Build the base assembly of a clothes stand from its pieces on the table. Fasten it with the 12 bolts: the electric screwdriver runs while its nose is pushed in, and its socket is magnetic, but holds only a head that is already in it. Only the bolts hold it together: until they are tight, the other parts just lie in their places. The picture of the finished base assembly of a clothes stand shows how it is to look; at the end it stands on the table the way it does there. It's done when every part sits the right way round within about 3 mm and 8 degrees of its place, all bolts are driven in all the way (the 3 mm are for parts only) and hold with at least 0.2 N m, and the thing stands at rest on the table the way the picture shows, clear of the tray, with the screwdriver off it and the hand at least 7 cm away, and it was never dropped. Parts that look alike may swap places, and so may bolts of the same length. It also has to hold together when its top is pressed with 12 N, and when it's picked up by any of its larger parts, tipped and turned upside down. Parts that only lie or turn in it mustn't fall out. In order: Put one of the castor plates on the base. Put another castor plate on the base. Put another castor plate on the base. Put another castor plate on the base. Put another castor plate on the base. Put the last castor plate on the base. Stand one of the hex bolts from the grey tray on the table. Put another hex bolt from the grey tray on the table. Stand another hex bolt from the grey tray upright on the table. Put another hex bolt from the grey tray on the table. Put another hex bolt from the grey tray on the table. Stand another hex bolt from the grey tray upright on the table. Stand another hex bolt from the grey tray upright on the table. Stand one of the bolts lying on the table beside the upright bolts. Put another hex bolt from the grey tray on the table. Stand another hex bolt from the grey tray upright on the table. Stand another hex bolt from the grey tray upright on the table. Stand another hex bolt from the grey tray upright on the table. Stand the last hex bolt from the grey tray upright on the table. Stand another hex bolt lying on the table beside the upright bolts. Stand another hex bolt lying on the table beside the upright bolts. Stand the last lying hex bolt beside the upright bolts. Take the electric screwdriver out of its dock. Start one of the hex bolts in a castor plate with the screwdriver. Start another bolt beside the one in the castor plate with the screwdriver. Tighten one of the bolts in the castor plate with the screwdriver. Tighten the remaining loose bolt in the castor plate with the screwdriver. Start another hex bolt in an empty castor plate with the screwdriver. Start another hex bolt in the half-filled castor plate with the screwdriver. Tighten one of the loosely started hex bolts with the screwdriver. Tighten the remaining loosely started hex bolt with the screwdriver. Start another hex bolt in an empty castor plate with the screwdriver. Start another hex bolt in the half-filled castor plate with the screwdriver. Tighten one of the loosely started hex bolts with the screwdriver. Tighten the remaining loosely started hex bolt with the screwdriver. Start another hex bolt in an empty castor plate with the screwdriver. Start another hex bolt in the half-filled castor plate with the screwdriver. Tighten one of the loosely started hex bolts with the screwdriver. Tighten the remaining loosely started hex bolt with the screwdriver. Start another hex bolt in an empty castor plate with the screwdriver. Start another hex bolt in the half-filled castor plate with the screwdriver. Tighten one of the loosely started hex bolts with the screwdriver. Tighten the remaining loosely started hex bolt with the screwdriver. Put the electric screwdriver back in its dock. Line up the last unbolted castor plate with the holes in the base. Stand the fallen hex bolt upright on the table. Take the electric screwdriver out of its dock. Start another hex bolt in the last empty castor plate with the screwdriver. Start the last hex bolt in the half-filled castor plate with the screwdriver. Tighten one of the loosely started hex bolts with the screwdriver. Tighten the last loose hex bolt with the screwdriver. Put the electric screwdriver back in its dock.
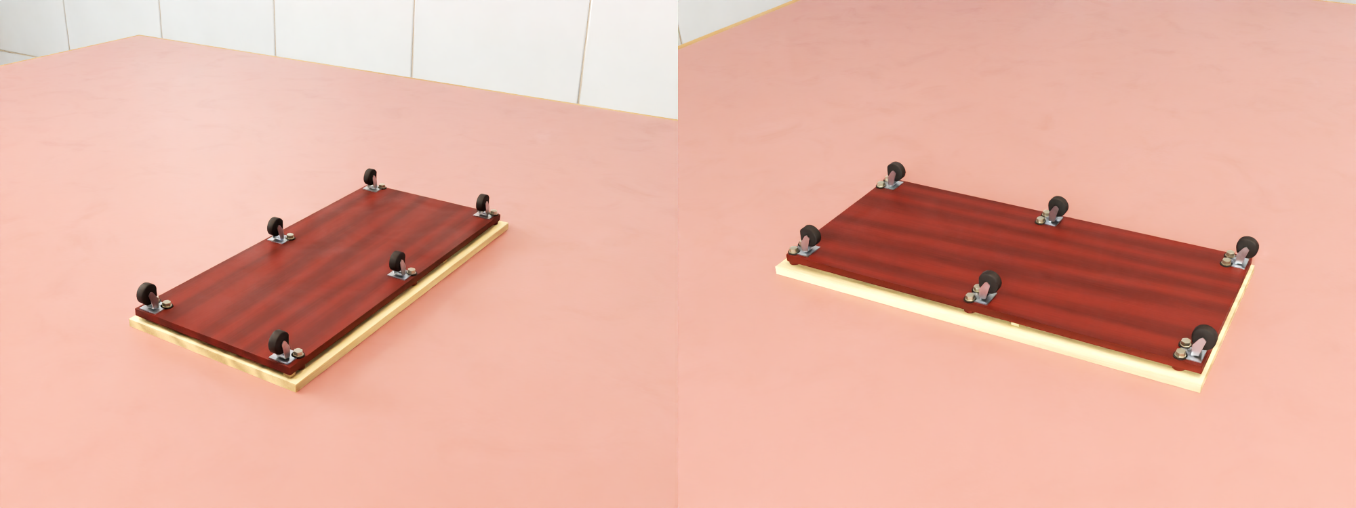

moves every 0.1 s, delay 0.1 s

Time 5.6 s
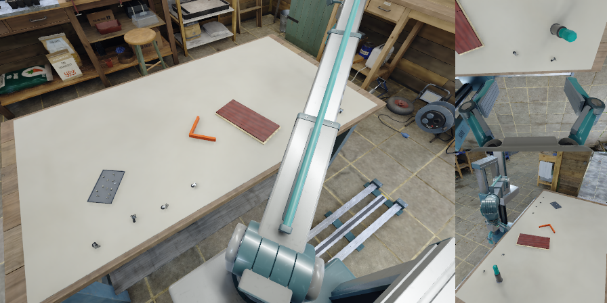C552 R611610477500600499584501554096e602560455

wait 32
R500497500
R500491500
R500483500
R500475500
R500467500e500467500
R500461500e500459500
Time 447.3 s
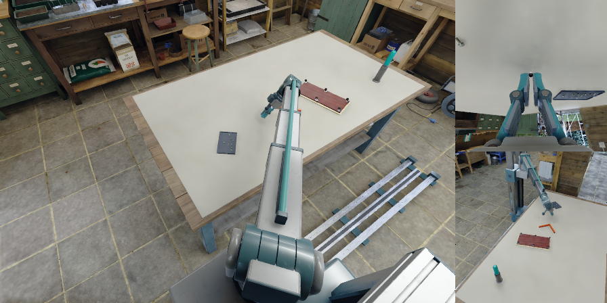C553 R550716476451587498503499400005e572662453

R500501500
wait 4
R500502500
R500504500
R500505500
R500505501
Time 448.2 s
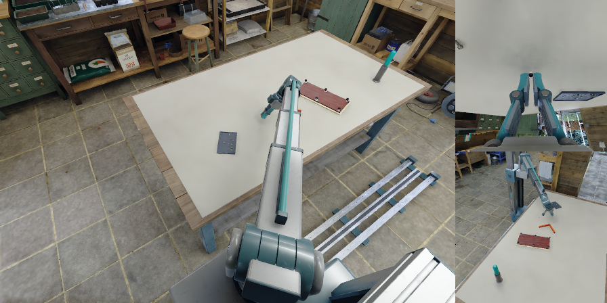C553 R550717476451587498503499400005e572663453

R500504501
R500504500
R500503500
hold
R501502500
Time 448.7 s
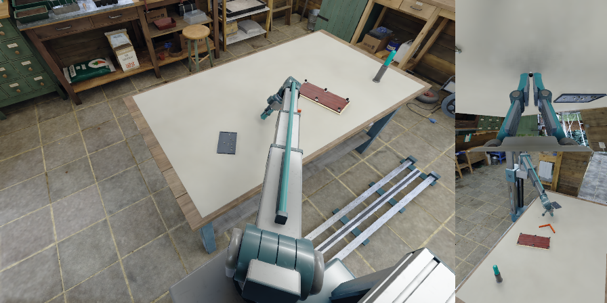C553 R550719476451587498503499400005e572665454

hold
R500502500
R500502500
hold
R500502500
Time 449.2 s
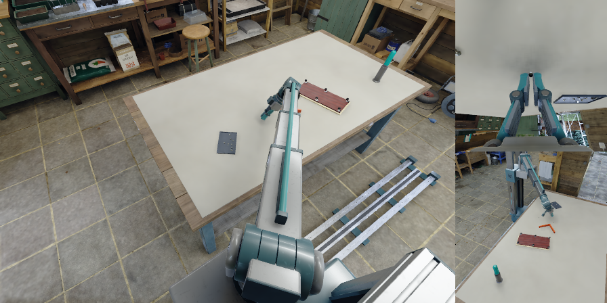C553 R550720476451587498503499400005e572665454

hold
R500502500
hold
R500502500
R500502500
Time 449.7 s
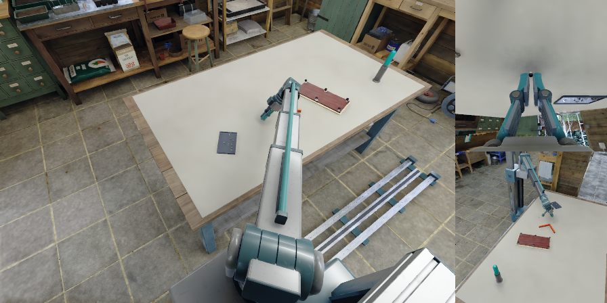C553 R550721476451587498503499400005e572666454

hold
R500502500
hold
R500502499
R500502500
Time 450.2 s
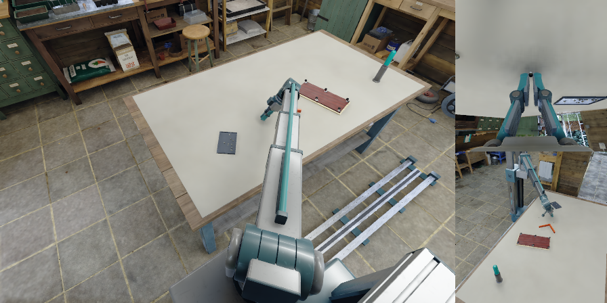C553 R550721476451587498503499400005e572666454

hold
R500502500
R500502500
R499502500
R500502500
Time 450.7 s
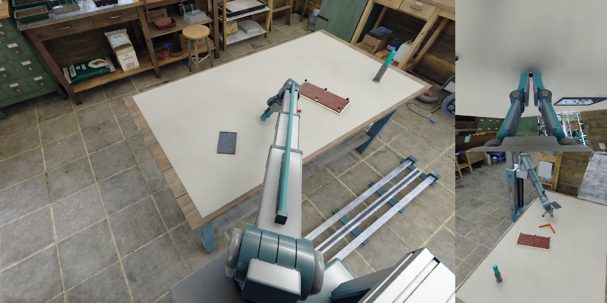C553 R550722476451587498503499400005e572667454

hold
R500500500
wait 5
R500500500500500500528
hold
hold
hold
hold
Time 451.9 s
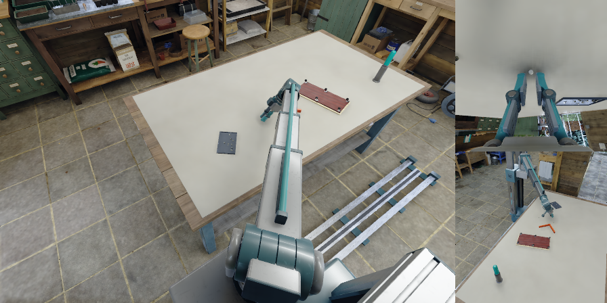C553 R550722476451587498503499400022e572667454

hold
hold
R499497500
R499494499
R500487499
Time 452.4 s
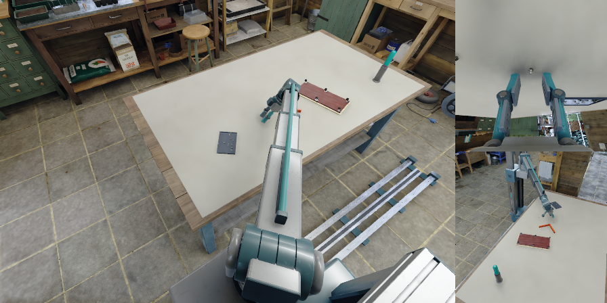C553 R550722476451587498503499400034e572667454

R501480499
R501473500
R500468500
R500473500
hold
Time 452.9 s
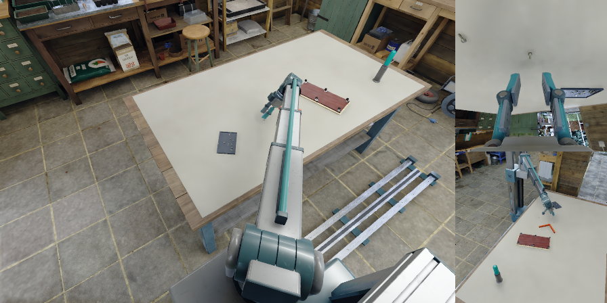C553 R550713476451587498503499400034e572660453

hold
hold
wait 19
R503500500
R510502501500500497500
R519505502500500494483
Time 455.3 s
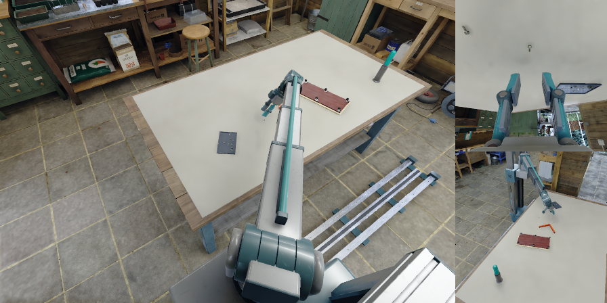C553 R550710476451587498503499400034e572656453

R527507503501501490500
R530509502501501488500
R530509501500500488500
R524507501500500491500
R515504501500500494500
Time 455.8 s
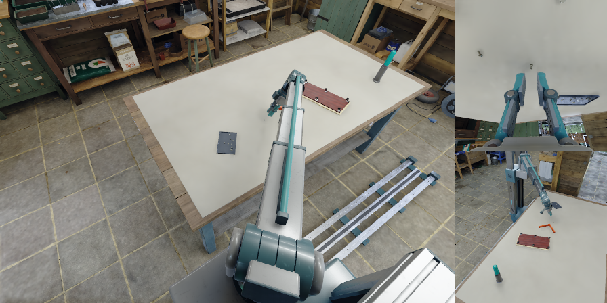C553 R560712477461592498502499400017e575656453

hold
hold
hold
hold
hold
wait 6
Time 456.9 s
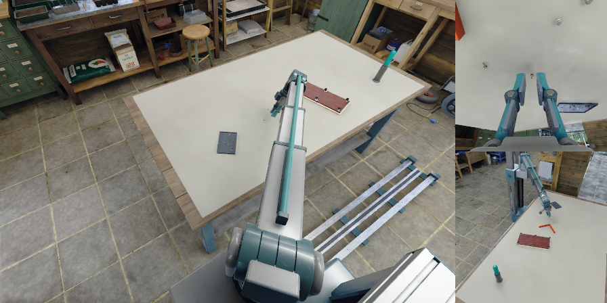C553 R563713477466594498502499400017e576656454

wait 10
R495500496501502501500
R487500491502504503500
R475501483504509506500
R464501476506513510500
R456501469508518513500
R449500465510522515500
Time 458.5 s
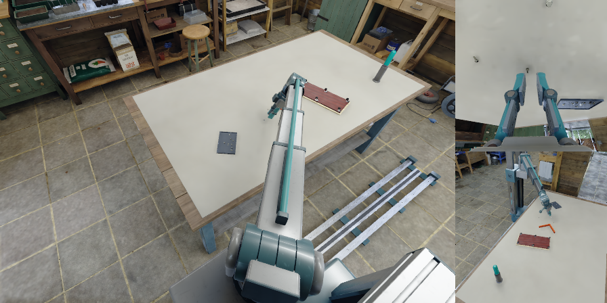C553 R557714473461592504495502400017e572657446

R446500463511525518500
R445501463512528519500
R446501464513529521500
R446501464514530521500
R446500464514530521500
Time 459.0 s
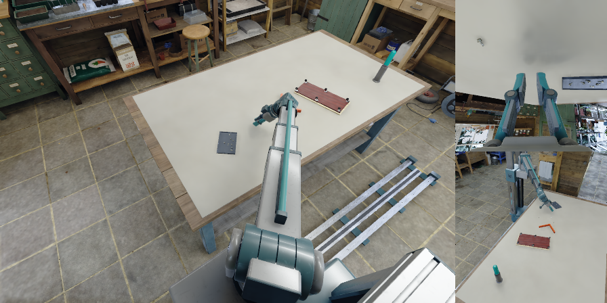C553 R536714459448579533461512409017e560663417

R446501463514531521500
R448502462513530521500
R449503461513529520500
R451503462512526519500
R454504463510524516500
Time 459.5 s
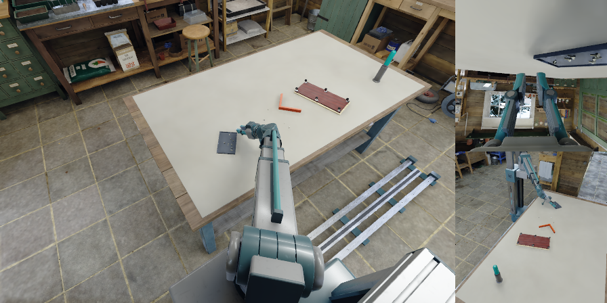C553 R514715445449554567425511435017e540674384

R459505467508520514500
R463506471506517511500
R472510478504512508500
R481514485503508506500
R490513492
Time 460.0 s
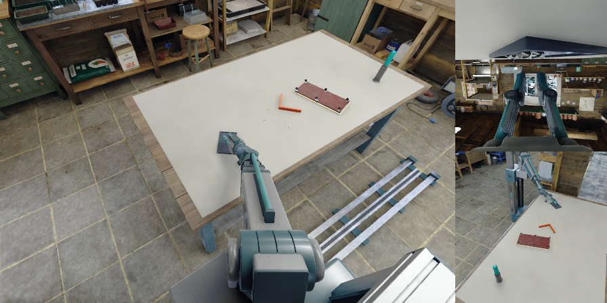C553 R498716433462536585409502458017e520683363

R496509497
hold
hold
hold
hold
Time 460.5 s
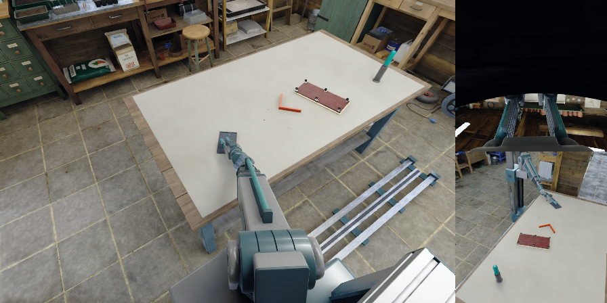C553 R495720431464534587408500461017e517686361

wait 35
R500501500500500500493
R500503499
R500504499
R500505500
R500504500
R500504501
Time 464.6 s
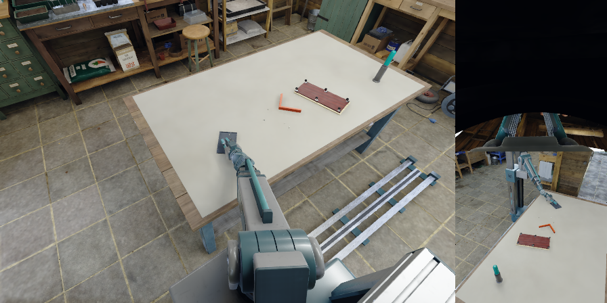C553 R495721431464534587408500461010e517687361

hold
R498502500
R497501499
R495500498
R495499498
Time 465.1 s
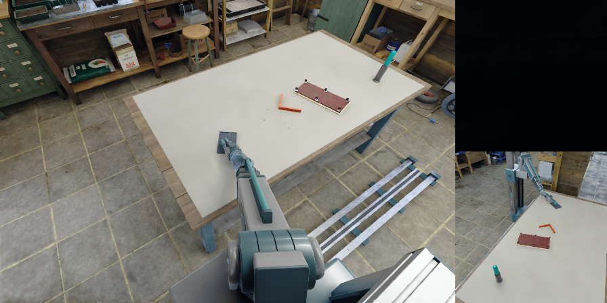C553 R495722431464534587408500461010e517688361

R495500497
R495500497
R495500497
R496500498
hold
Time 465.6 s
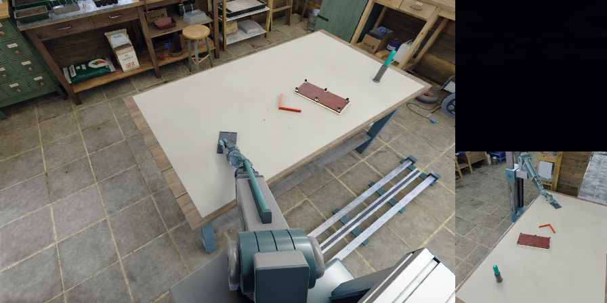C553 R493722430464534587408500462010e515688360

hold
hold
R501499501500500500510
R502498501
R504496502
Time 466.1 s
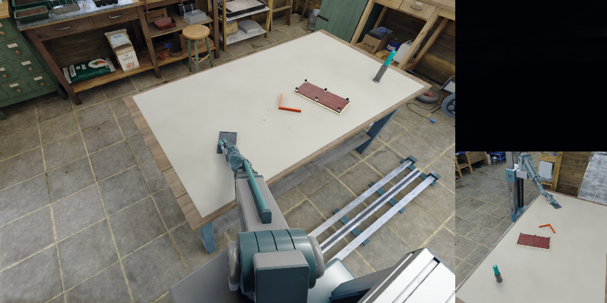C553 R493722430464534587408500461010e515688360

R504497502
hold
hold
hold
hold
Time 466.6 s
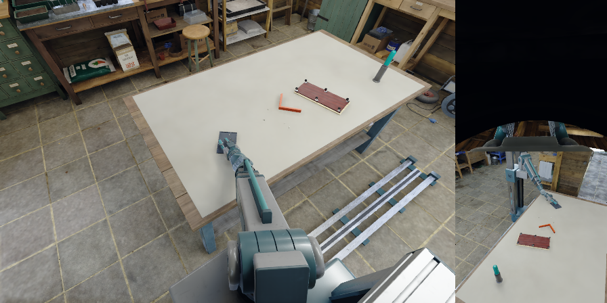C553 R494721431464534587408500461020e515687360

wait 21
R500500500500501500490
R500500500500504500500
R499500501500510500500
R498501501500514500500
R499502500499515500500
R500503499499511500500
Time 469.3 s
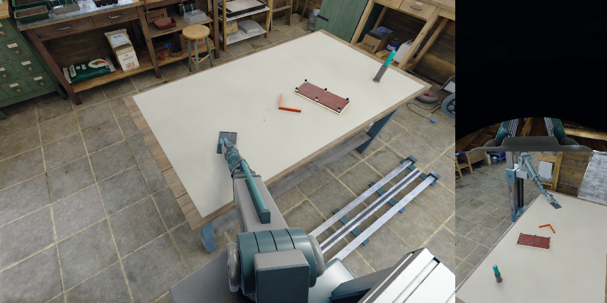C553 R494720431473533590404500471010e512687359

hold
hold
hold
hold
hold
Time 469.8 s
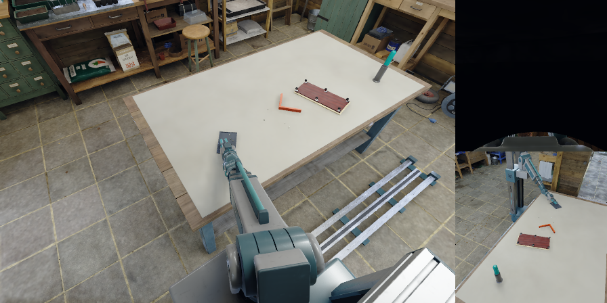C553 R494721431480534592402500478010e508687358

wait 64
R499499500500499500500
R499495500499496500500
R499492500498493500500
R499492500497490499500
R499495500496488499500
R499498499496486498500
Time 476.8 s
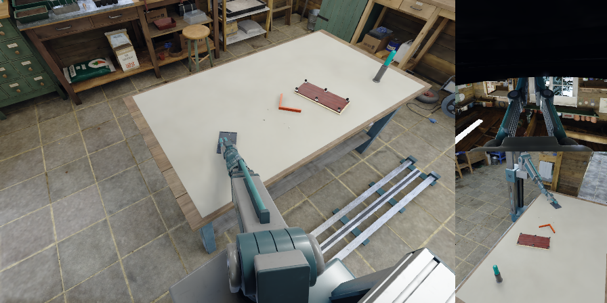C553 R493719431473536589404500471010e510685359

R499500499495484498500
R498501499494479497500
R498501499493476496500
R498502498492471495507
R498502497491465493500
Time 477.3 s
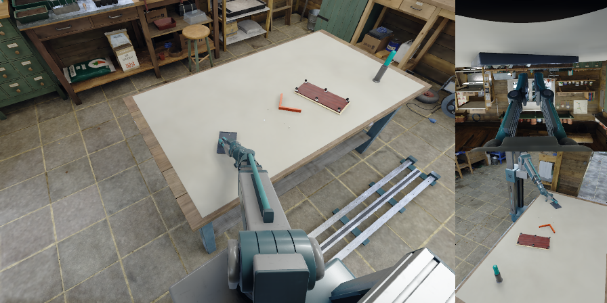C553 R492719431453543577415500448010e518682364

R499502496490459491500
R499502496490456489500
R500501495492454488500
R501501495493454487500
R501500496496453488500
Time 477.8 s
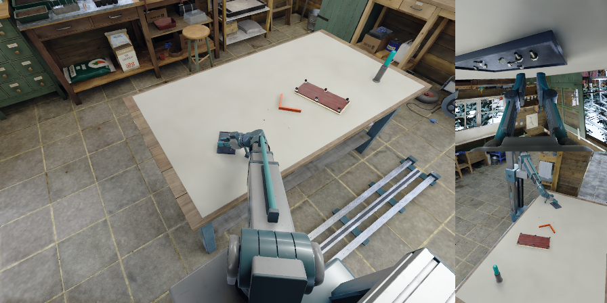C553 R492719429427558537455500411017e530677383

R501499497497453488500
R500498497499452489500
R500499497500452489500
R500499497502452490500
R500499498503452491500
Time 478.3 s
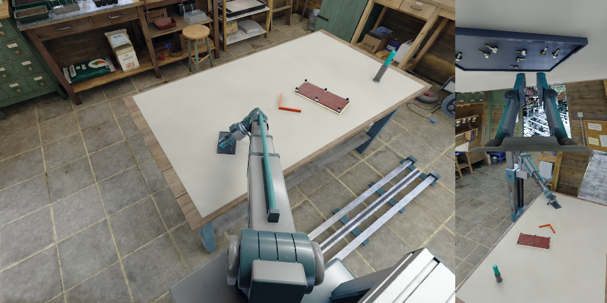C553 R492719427430571488516499401017e531672408

R500499498504452492500
R501499498504452493500
R501499498504452494500
R501499498504452496500
R501498499504452497500
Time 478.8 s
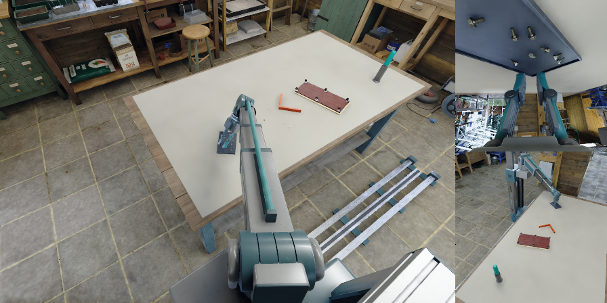C553 R493719426458578455572499431017e519668427

R501498499504452498500
R502499500503453498500
R502499500502453499500
R502499501501452500500
R502499501500452500500
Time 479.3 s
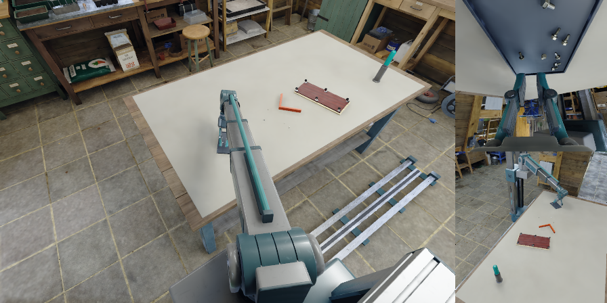C553 R494718426494581442599499488017e502666434

R502499501499452500500
R501498501499452499500
R501498501498452499500
R501498501497452498500
R501499501497452497500
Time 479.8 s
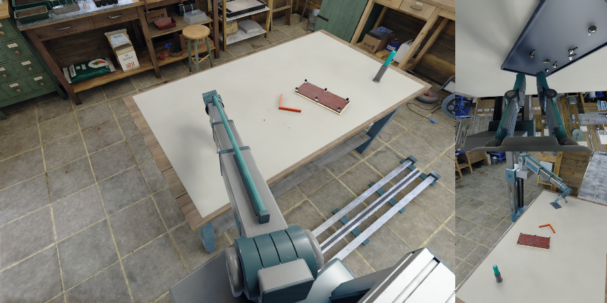C553 R495718427530581449586500551017e485666432

R501499502496452496500
R501498501496452494500
R501498502497453493500
R501498502497453492500
R501499503498453492500
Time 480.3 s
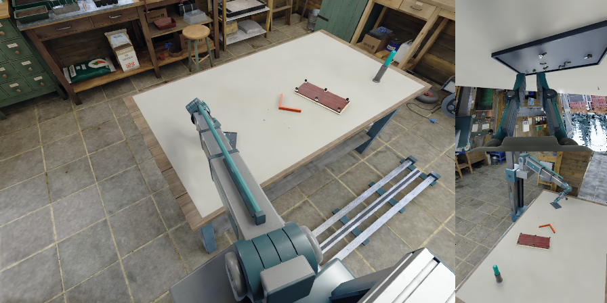C553 R495717427560576475538500592017e470667420

R500499503499453491500
R499500503500453490500
R499500503502453489500
R498500503504453489500
R499500503505453489500
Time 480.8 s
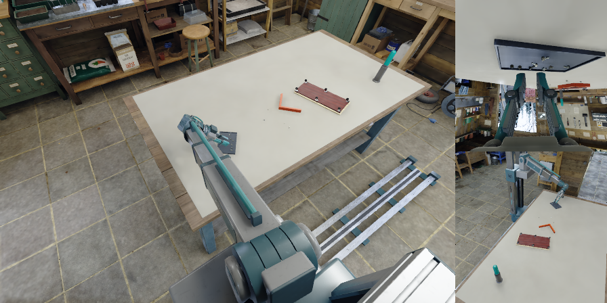C553 R495717429572567518475501597017e464671399

R498500503507454489500
R498500503508454490500
R498500503510454491500
R498500502511454492500
R497500501511456493500
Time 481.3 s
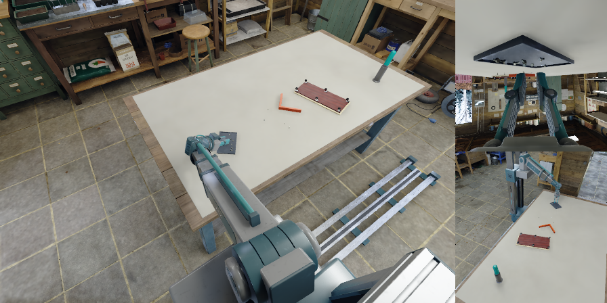C553 R495717430555553565423501564017e472676375

R496501500511458495500
R496501500511462497500
R496502499509467499500
R497502499508473500500
R498505499505479500500
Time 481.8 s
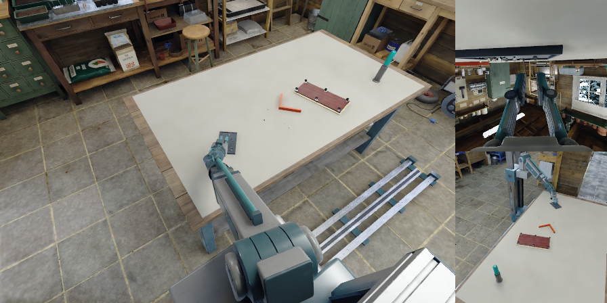C553 R493717431515538591401501516017e490681359

R499509499504485500500
R500510499502491500500
R500508500501495500500
R500504500
hold
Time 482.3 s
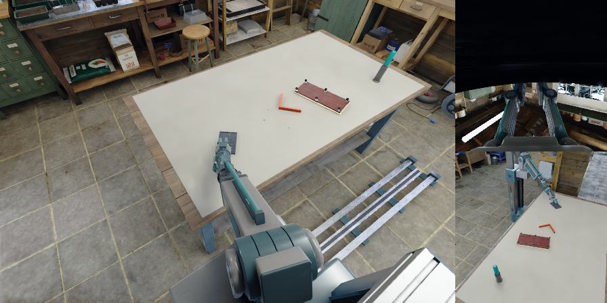C553 R493719431499534594400500499017e498686357

hold
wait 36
R500500500500500500493
R500501500
R499503500
R499504499
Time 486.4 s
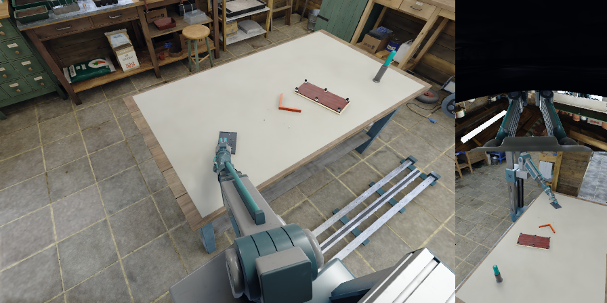C553 R493720431499534594400500499010e499686357

R499505499
R499505500
R499506500
R499505500
R499504500
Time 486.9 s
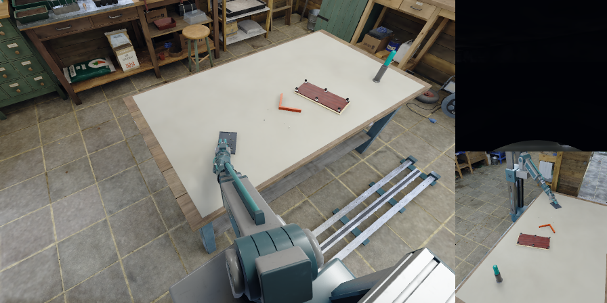C553 R492722431499534594400500499010e498688357

hold
R499502500
R500502500
R500502500
hold
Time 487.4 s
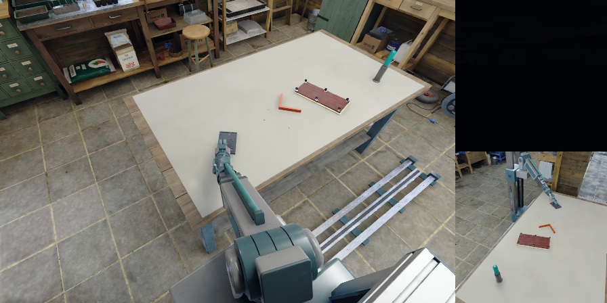C553 R492723431499534594400500499010e498689357

R500502500
hold
R500502500
R500500500
hold
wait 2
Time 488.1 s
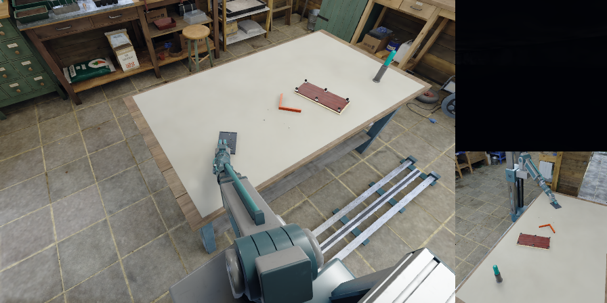C553 R492723431499534594400500499010e498689357

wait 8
R500500500500500500490
hold
hold
hold
hold
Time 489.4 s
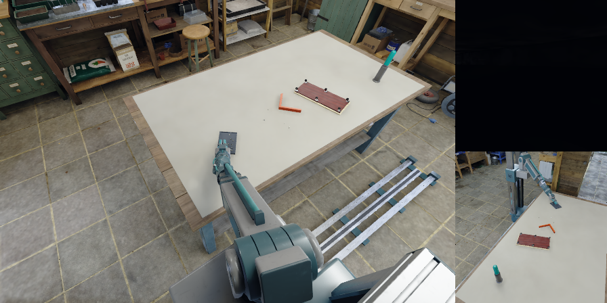C553 R492723431499534594400500499006e498689357

hold
hold
R500499500
R500498500
R500495500
R500492500
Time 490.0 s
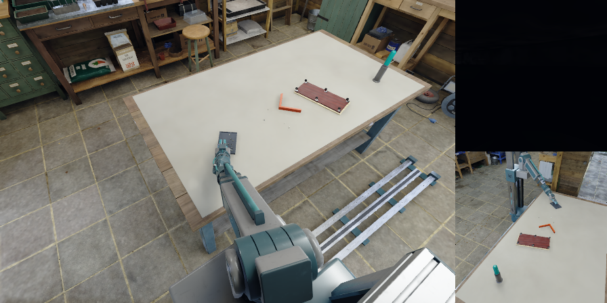C553 R492722431499534594400500499006e498689357

R500489500
R500487500
R500488500
hold
hold
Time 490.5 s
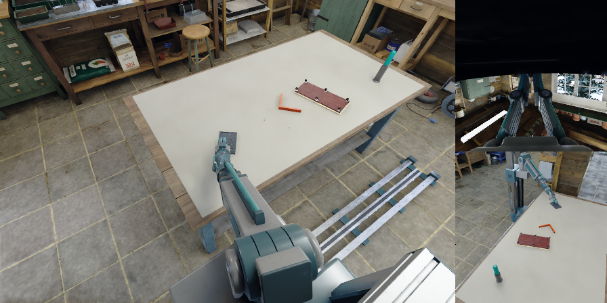C553 R492718431499534594400500499006e498685357

hold
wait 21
R503497502
R508490506497502501500
R513484511495504503500
R517482514493506505500
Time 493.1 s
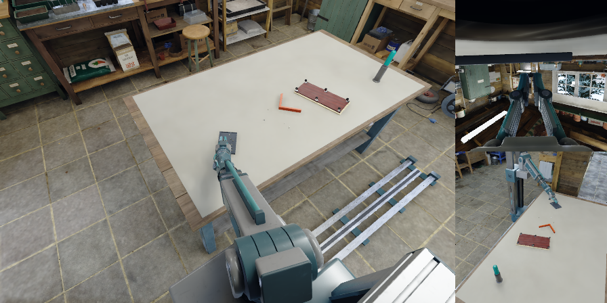C553 R494717432500535594400500500006e499684357

R519483516493507505500
R521484516493507505500
R521486517493507505500
R521490518492508506500
R522493519491508506500
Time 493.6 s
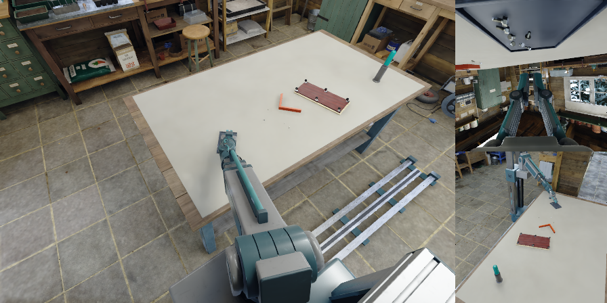C553 R502710438506545589401493510006e502674364

R522496519491508506500
R524496520490509507500
R531497525487511509500
R537498531484514511500
R544499537480517513500
